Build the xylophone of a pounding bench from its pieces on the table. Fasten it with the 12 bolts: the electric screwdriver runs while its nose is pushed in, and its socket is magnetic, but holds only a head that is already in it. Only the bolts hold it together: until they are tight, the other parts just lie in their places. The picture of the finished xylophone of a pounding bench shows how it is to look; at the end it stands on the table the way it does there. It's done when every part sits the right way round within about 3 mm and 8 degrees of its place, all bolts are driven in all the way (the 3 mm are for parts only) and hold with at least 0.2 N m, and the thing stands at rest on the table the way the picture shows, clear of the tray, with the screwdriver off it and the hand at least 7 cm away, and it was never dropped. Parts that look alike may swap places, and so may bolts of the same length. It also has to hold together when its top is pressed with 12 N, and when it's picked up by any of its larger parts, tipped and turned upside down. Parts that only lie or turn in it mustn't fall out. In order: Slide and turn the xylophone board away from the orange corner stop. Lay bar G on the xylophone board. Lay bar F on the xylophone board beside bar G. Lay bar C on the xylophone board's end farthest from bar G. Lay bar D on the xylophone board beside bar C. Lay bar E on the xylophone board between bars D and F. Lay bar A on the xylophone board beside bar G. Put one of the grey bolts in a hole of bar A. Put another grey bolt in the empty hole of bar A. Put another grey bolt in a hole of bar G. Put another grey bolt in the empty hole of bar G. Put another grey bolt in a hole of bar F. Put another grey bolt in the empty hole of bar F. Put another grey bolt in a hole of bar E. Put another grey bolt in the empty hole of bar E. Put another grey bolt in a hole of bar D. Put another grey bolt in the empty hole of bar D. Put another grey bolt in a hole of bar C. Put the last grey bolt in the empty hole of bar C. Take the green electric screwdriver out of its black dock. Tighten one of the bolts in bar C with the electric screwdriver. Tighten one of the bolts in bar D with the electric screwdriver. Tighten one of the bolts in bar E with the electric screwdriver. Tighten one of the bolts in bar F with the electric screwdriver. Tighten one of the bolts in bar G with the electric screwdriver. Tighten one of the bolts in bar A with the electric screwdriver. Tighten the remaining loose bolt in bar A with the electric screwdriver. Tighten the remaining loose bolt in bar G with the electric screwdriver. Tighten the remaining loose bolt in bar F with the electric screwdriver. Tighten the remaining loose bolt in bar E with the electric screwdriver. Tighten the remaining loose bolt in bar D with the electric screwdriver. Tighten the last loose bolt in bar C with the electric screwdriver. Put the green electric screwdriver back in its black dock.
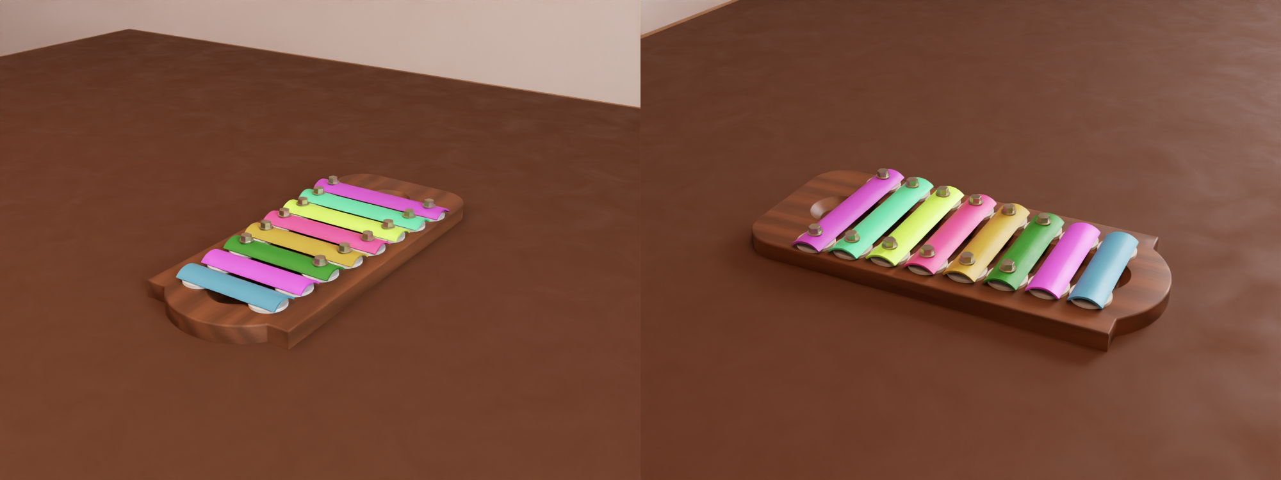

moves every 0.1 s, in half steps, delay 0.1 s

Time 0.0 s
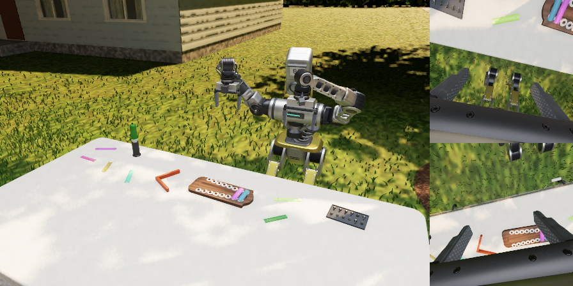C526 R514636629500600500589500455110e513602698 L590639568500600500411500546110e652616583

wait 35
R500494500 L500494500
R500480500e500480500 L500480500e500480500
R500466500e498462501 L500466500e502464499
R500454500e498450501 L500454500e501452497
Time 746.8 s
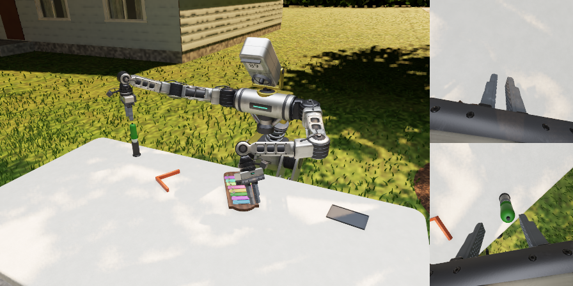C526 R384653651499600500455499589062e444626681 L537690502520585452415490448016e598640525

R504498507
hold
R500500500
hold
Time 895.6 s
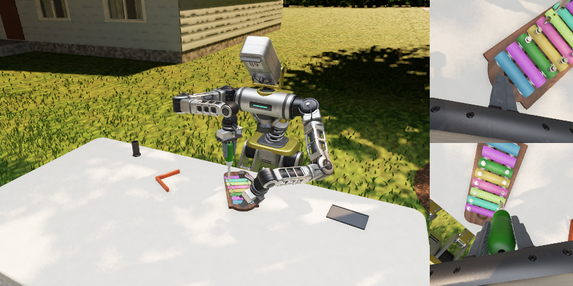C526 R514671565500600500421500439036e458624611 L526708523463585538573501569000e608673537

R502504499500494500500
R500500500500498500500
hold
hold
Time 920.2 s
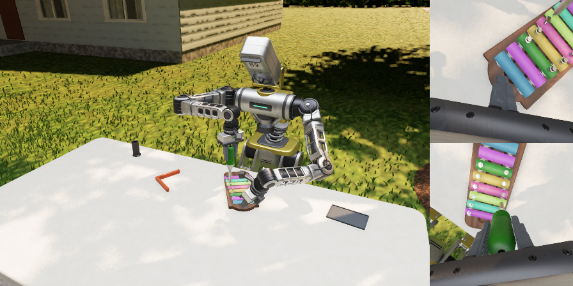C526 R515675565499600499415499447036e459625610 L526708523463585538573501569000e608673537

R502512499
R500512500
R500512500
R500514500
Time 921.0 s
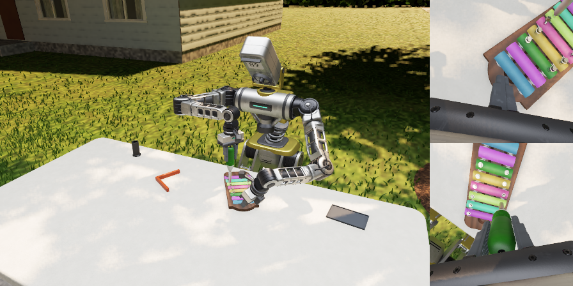C526 R515675565499600500415499447036e459626610 L526708523463585538573501569000e608673537

hold
R500518500
hold
R500518500
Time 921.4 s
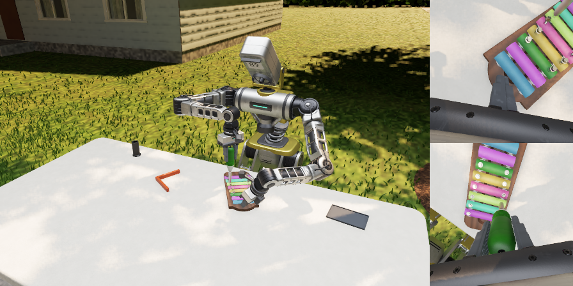C526 R515676565499600500415499447036e459626610 L526708523463585538573501569000e608673537

R500520500
hold
hold
hold
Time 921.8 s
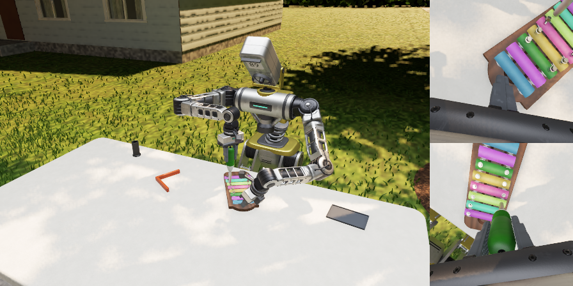C526 R515676565499600500415499447036e459626610 L526708523463585538573501569000e608673537

hold
hold
hold
hold
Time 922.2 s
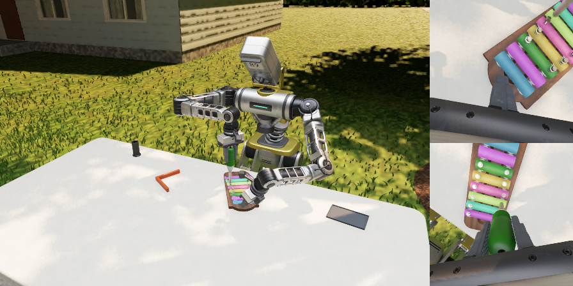C526 R515676565499600500415499447036e459626610 L526708523463585538573501569000e608673537

hold
hold
hold
hold
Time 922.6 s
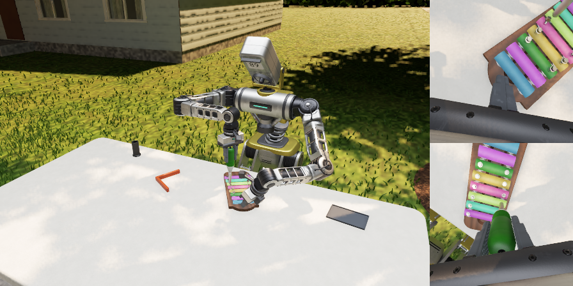C526 R515677565499600500415499447036e459626610 L526708523463585538573501569000e608673537

hold
hold
hold
hold
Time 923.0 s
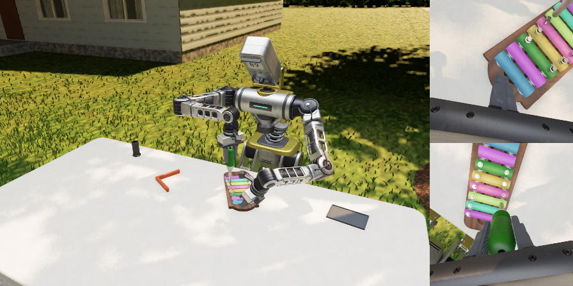C526 R515677565499600500415499447036e459626610 L526708523463585538573501569000e608673537

hold
hold
hold
hold
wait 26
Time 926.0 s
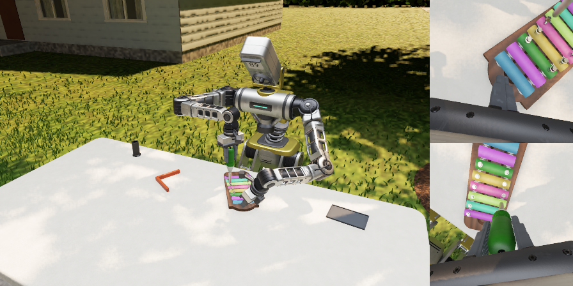C526 R515677565499600500415499447036e459626610 L526708523463585538573501569000e608673537

R500506500
R500496500
R500484500
R500474500
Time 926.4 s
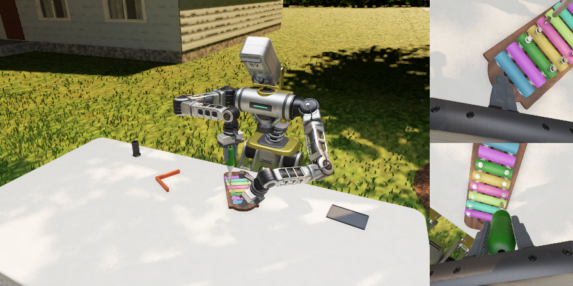C526 R515675565499600500415499447036e459625610 L526708523463585538573501569000e608673537

R500462500
R499462498
R496472498
R498480497
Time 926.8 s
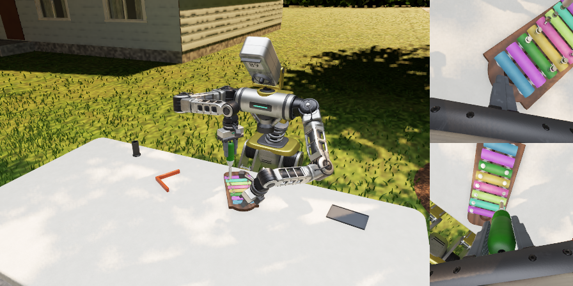C526 R514668565500600500415500447036e459622610 L526708523463585538573501569000e608673537

R499488498
hold
hold
hold
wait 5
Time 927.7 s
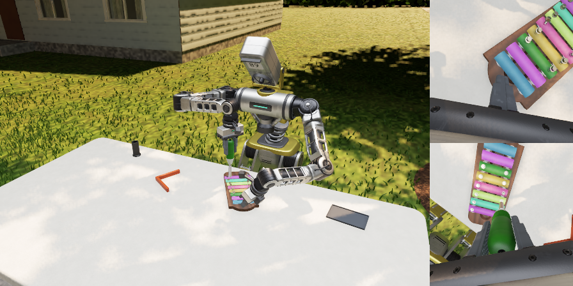C526 R514667565500600500415500447036e459621610 L526708523463585538573501569000e608673537

hold
hold
hold
hold
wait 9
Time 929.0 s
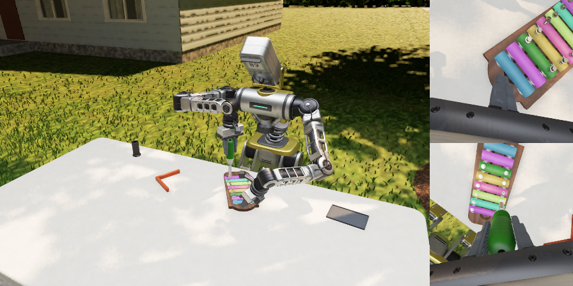C526 R514667565500600500415500447036e459621610 L526708523463585538573501569000e608673537

hold
hold
hold
hold
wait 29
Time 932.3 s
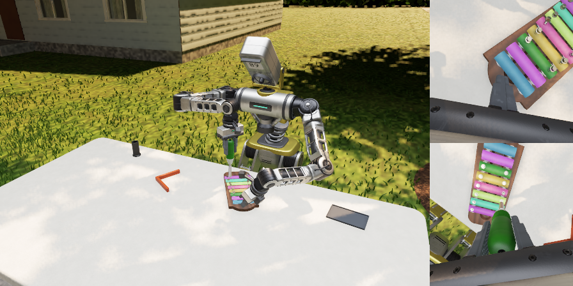C526 R514667565500600500415500447036e459621610 L526708523463585538573501569000e608673537

hold
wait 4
R500500496500496500500
R501504490500488500500
R500508478500476500500
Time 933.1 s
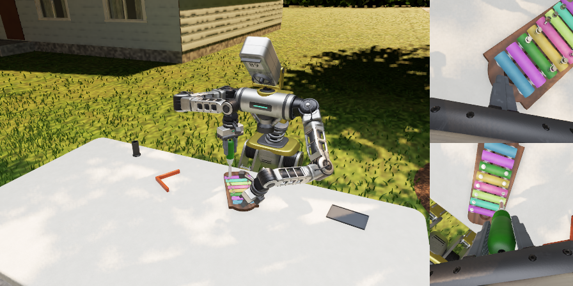C526 R514667564500600500417500444036e460622610 L526708523463585538573501569000e608673537

R501510468500466500500
R501510473500470500500
R501506483500480500500
hold
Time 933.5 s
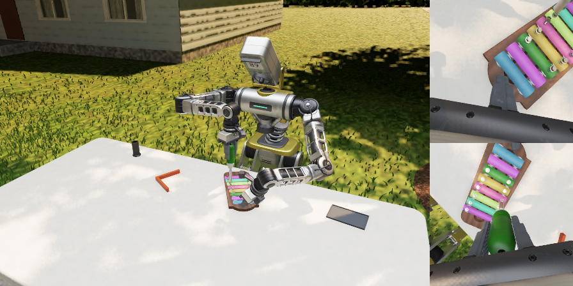C526 R515670558500600500431500428036e462623607 L526708523463585538573501569000e608673537

R501498497
hold
hold
hold
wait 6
